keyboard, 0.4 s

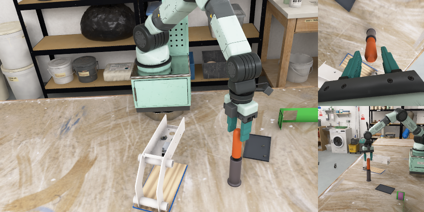R 202 598 759, 0 100 1, 48 1 -88, 48. Camera 1579, -4 54 84, 100 8 0

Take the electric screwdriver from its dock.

> a1 f34 x4
